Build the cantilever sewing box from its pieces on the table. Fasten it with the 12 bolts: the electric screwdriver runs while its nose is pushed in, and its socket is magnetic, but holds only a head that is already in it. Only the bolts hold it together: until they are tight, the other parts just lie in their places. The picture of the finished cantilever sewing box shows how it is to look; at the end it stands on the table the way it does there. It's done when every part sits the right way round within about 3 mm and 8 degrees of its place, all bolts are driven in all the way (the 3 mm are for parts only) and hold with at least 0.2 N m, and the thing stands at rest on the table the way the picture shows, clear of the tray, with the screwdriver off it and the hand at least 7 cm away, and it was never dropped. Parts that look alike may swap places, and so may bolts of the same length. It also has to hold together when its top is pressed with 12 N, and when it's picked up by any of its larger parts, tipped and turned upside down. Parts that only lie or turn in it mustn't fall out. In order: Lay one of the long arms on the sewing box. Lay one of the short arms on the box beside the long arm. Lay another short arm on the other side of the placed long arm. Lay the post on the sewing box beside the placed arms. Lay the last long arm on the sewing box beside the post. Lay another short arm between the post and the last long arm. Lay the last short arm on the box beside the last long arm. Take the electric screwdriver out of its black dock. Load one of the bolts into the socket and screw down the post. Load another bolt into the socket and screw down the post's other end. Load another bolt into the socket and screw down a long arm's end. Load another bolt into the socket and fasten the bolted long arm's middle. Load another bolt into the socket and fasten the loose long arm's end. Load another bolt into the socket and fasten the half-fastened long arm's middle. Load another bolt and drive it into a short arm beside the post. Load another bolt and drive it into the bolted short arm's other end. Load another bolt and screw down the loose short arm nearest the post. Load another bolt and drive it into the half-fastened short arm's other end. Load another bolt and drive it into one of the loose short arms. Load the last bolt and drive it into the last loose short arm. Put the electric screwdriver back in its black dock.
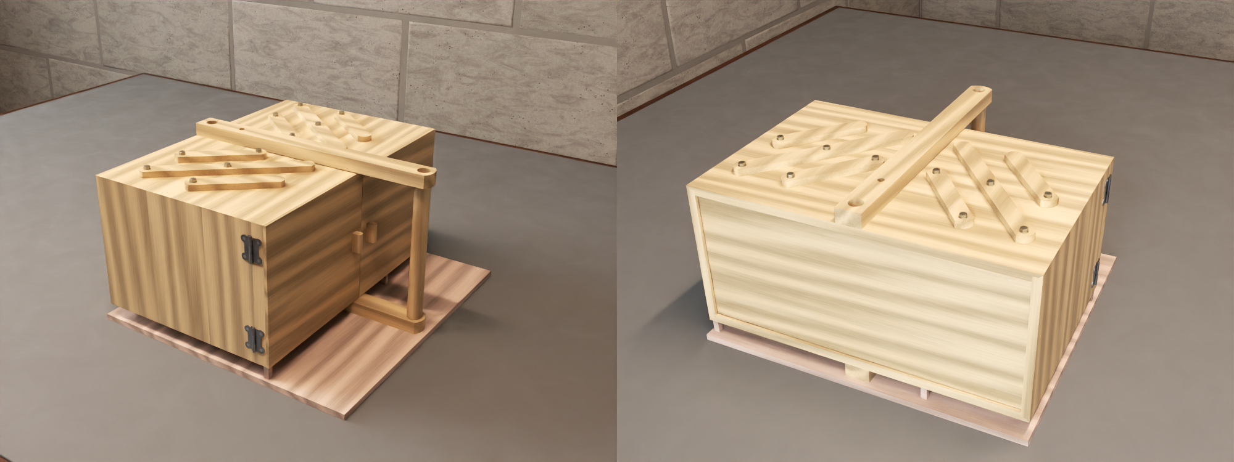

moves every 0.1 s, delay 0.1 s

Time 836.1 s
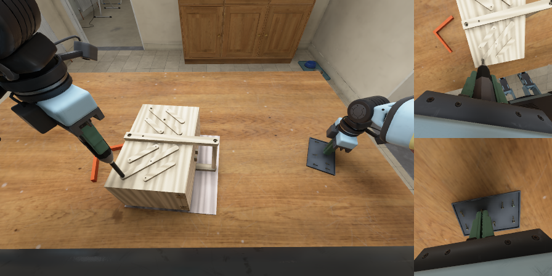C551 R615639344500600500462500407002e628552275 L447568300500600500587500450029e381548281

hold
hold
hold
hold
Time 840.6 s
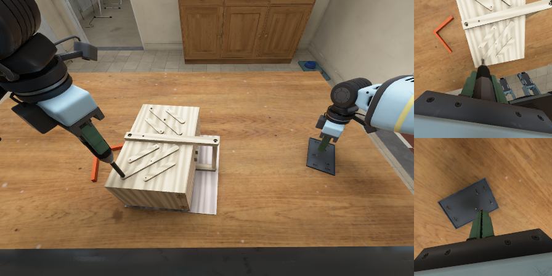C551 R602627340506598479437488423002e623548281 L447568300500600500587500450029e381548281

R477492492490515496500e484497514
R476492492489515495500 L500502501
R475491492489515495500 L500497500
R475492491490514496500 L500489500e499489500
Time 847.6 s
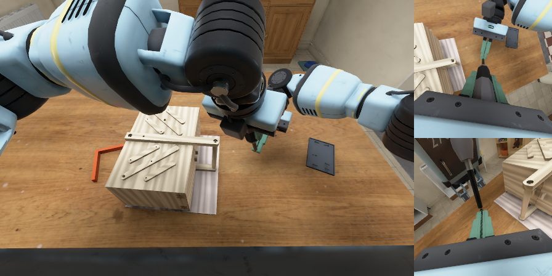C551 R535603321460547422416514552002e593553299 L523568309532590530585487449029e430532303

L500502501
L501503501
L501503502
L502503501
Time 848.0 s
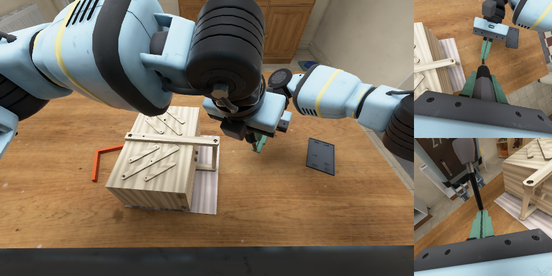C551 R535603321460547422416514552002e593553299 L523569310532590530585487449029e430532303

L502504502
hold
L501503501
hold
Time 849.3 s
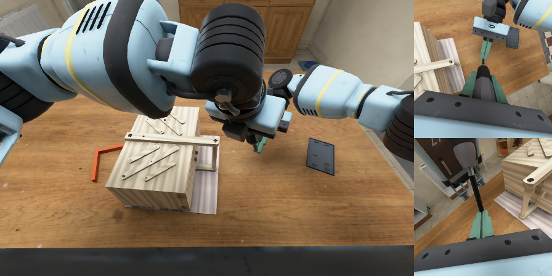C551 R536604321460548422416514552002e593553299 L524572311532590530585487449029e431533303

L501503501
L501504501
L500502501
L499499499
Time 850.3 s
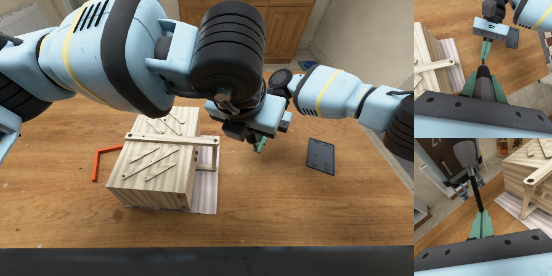C551 R536603321460548422416514552002e593553299 L523571310532590530585487449029e430533303

hold
L500502501
hold
hold
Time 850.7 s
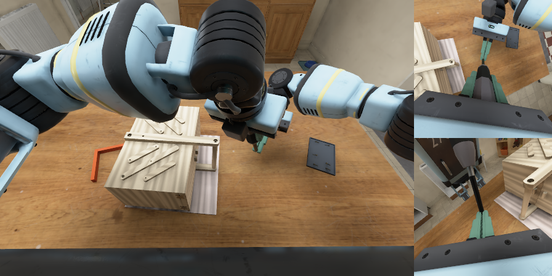C551 R536603321460548422416514552002e594552299 L523570310532590530585487448029e432540303

hold
hold
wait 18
R499499499500500501516
hold
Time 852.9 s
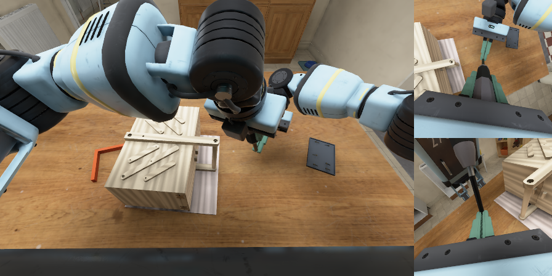C551 R536603321460548422416514552002e594553299 L523570310532590530585487448029e432540304

hold
hold
hold
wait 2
R500500501 L499497499
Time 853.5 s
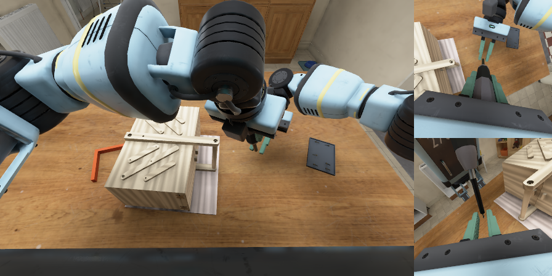C551 R536602320459548422416513552018e594553299 L523571310532590530585487449029e432540304

R500499501 L498495498
R502498504 L497491497
R504496507 L495487495
R506494510 L493485495
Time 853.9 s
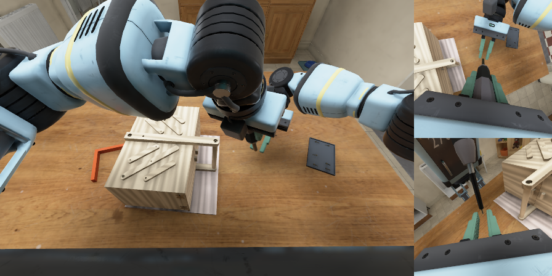C551 R536602322459548422416513552018e593553299 L523568309532590530585487449029e432539304

R508492512500499500500 L492485495
R510495511502496501500 L486485497499500502500
R513499509504493502503 L477486498497500503500
R517504506507490503500 L467488500495500505500
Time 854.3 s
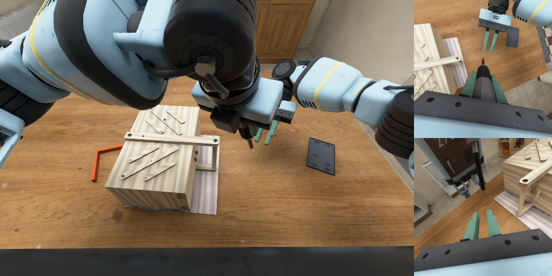C551 R540600326462549421414511549019e590552300 L517562308530591529585488449029e429536303

R519508505509487504494 L458490502494500507500
R521510504510485505500 L454491503493500508500
R521510504510484505500 L452492504493500508500e468490491
R522510504510485505500e503495500 L452492505493500509500e464479486
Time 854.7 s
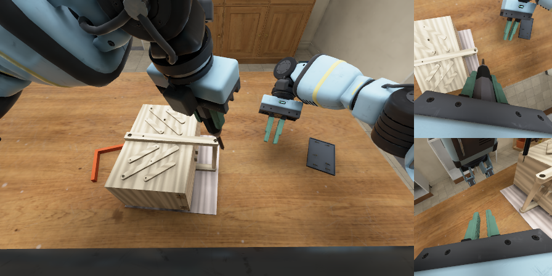C551 R549603329474557422405500532015e588552301 L499558308521596520586492450029e418533301

R521509503510485504500 L451492505492500509500e465479484
R521507504511485504500 L451490504492500508500e467478481
R520512504510485505497e509498498 L451493503492500508500e469480480
R521510505510485505500 L454492503494500508500e472477479
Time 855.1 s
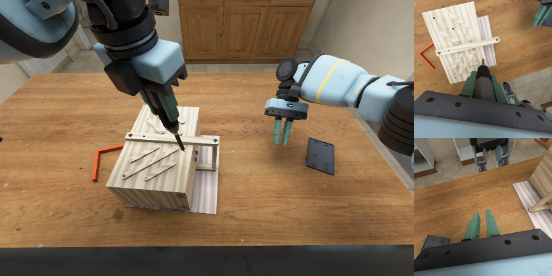C551 R556608330485566426401491512015e590550301 L481557310511599510586496450029e403527295

R522515503509484504506 L459499502494499507500e477487483
R521506507511485505500e513492495 L471498502497500505500
R519510505511485505500 L482508501497500503500e491502494
R520514503510485505500e518501494 L491514500498500502500
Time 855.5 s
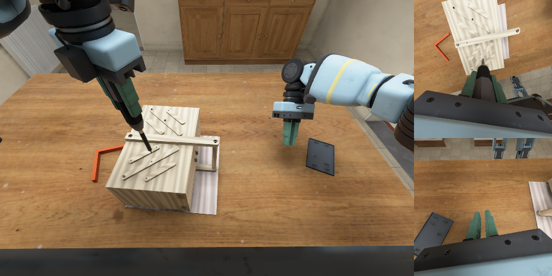C551 R567612332497577436403483484011e595547299 L463555311500600501587500450029e393519287

R520506507511485505500 L499505500e498501499
R520508506510485505500 L501503499
R520514504509485504503
R520508507510485505500
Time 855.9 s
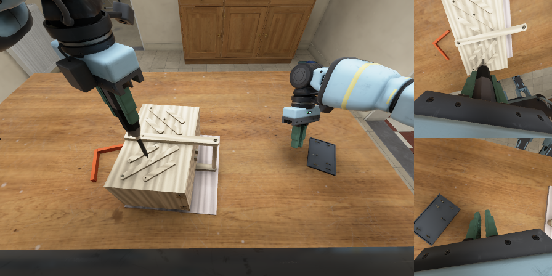C551 R575616334504585448411480460011e602547296 L462558310500600500587501450029e392521286

R520509506510485505500 L500499500
R520509505510485505496e518496489
R519509506511485505500
R519510506511485505500
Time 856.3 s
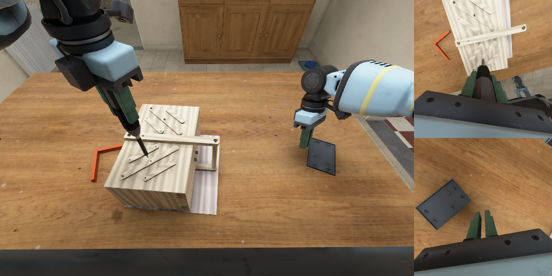C551 R584619337507593463424481438009e610546291 L462558310500600501587501450029e392521286

R519510506510485505500
R519509507510485505500
R519510507510485505500
R519510506510485505500
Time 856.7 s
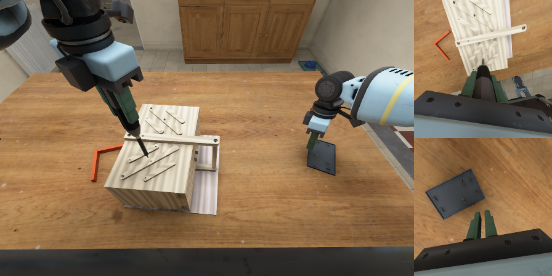C551 R592624340506598479441487420009e618546285 L462558310500600501587501450029e392521286

R519509506510485505500
R518509505510486504500
R516511505509487504500
R511514504506490503500e507503491
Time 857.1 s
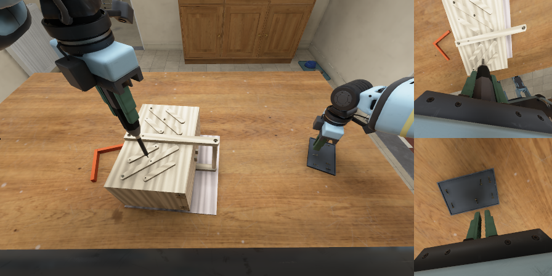C551 R600628342503600494461496408009e625548278 L462558310500600501587501450029e392521286

R507517502504494502500
R503516501
R501512500
R500506500
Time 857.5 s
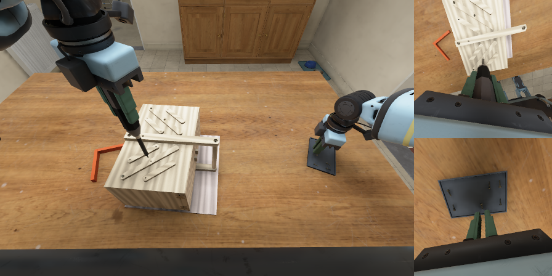C551 R602635343500600499468499405009e627550276 L462558310500600501587501450029e392521286

R500502500
hold
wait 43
R501503500 L501504500
R501506499501501500500 L502509500
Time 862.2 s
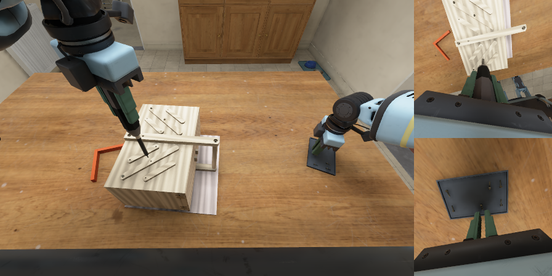C551 R602636343500600499468499405009e626551276 L462558310500600501587501450029e392521286

R501508499 L502510500
R502508499500501500500 L501507500
R502506499500501500500 L500503500
R501502500500501500500
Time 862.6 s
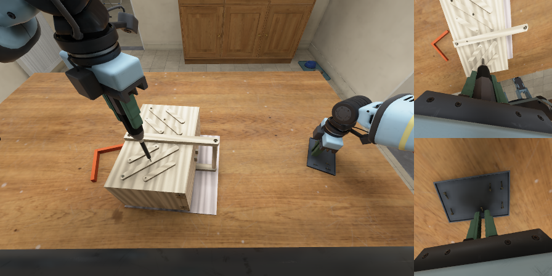C551 R603639343500600500467500406009e626552276 L462562311500600501587501450029e392523287

L500499500
R500500500
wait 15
R499501500
R499502500
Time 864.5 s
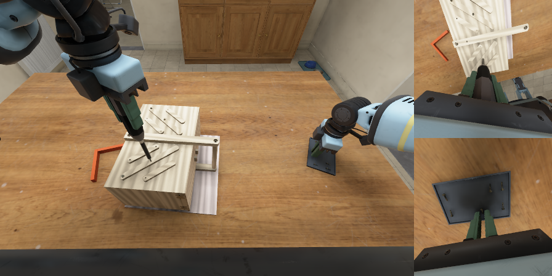C551 R603639343500600500466500406009e626553276 L462562311500600501587501450029e392523287

R500503500
R500503501
R500503501
R500503500
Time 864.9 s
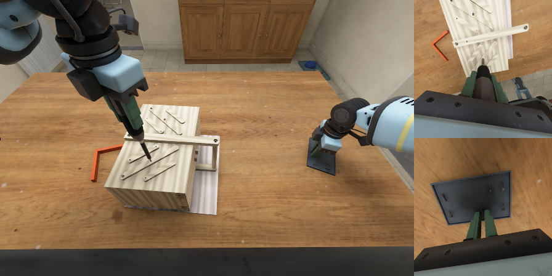C551 R603640343500600500466500406009e626553277 L462562311500600501587501450029e392523287

R500503499
R500503500
R500503500
R500500500
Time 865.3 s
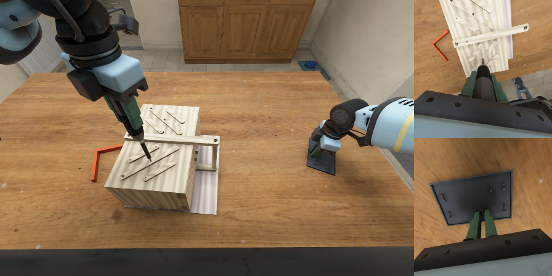C551 R603641343500600500466500406010e626554277 L462562311500600501587501450029e392523287

hold
hold
hold
hold
hold
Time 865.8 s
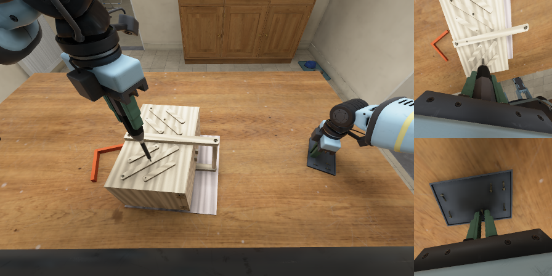C551 R603641343500600500466500406009e626554277 L462562311500600501587501450029e392523287

R500500500500500500491
hold
hold
hold
hold
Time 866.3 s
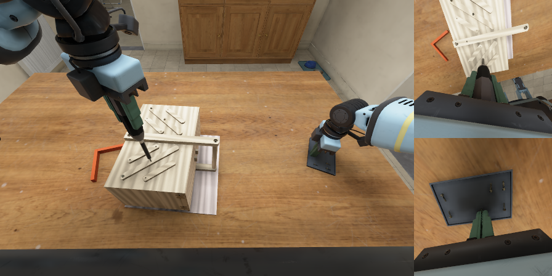C551 R603641343500600500466500406001e626554277 L462562311500600501587501450029e392523287

R500498499
R500496499
R500493500
R501492501
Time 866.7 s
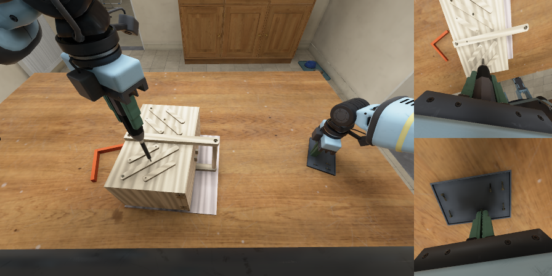C551 R603640343500600500466500406002e626553277 L462562311500600501587501450029e392523287

R501494500
hold
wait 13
L500500500
L500501500
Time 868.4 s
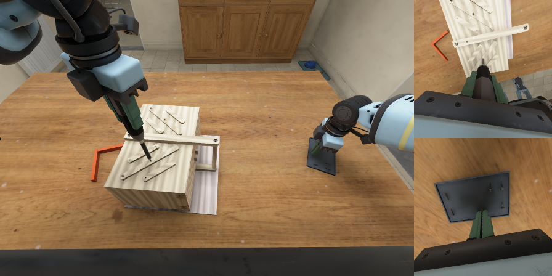C551 R603638343500600500466500406002e626552276 L462562311500600501587501450029e392523287

L500503500
L500505500
L500505500
L500503500
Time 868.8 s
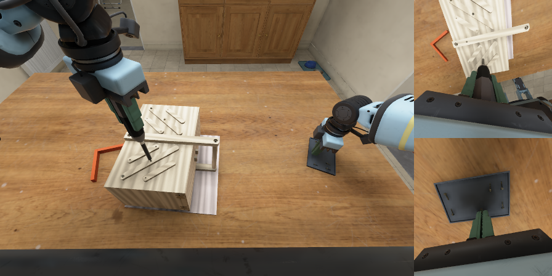C551 R603638343500600500466500406002e626552276 L462564311500600501587501450029e391524287

L500502500
L500502500
L500502500
L500502500
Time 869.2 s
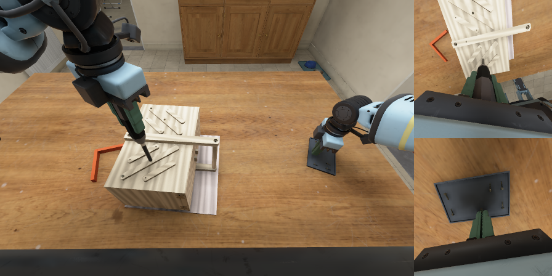C551 R603638343500600500466500406002e626552276 L462565311500600501587501450029e391525287

L500503500
L500502500
hold
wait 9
Le505535510
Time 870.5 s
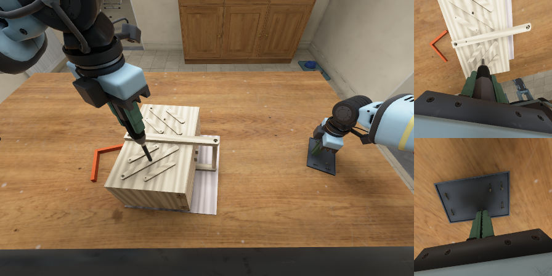C551 R603638343500600500466500406002e626552276 L462565311500600501587501450029e391525287

hold
hold
hold
hold
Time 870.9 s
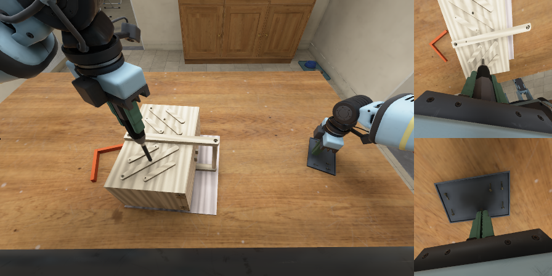C551 R603638343500600500466500406002e627552276 L462565311500600501587501450029e393533290

hold
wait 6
L500502500
L500504500
L500505500
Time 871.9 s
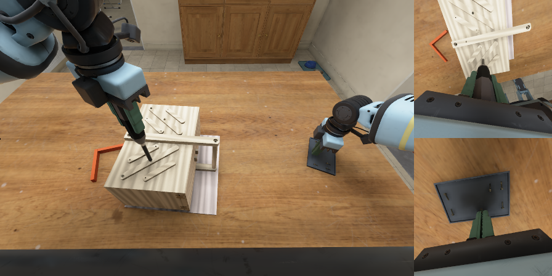C551 R603638343500600500466500406002e626552276 L462565311500600501587501450029e393533290

hold
L500504500
L500505500
L500505500
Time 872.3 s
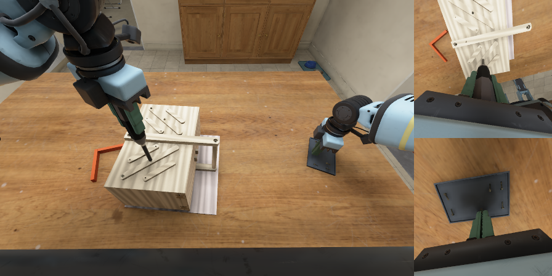C551 R603638343500600500466500406002e626552276 L462566311500600501587501450029e392534290

L500505500
L500505500
L500505500
L500505500
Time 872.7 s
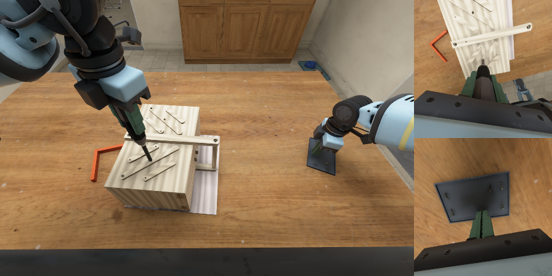C551 R603638343500600500466500406002e626552276 L462566311499600501587501450029e392534290

L500506500
hold
hold
hold
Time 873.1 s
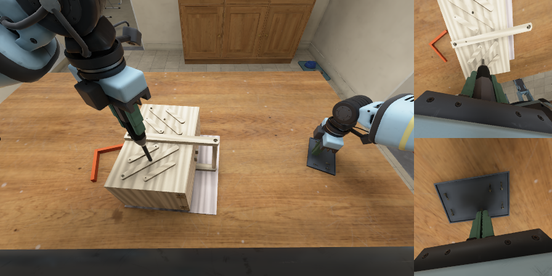C551 R603638343500600500466500406002e626552276 L462566311499600501587501450029e392534290

hold
hold
hold
L500506500
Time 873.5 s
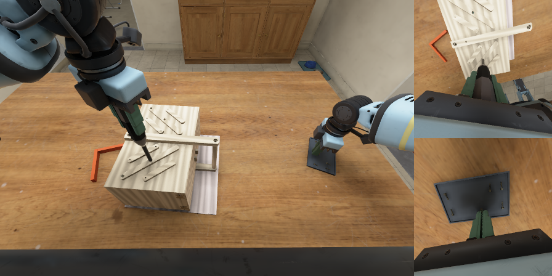C551 R603638343500600500466500406002e626552276 L462567311500600501587501450029e392534290

hold
hold
hold
hold
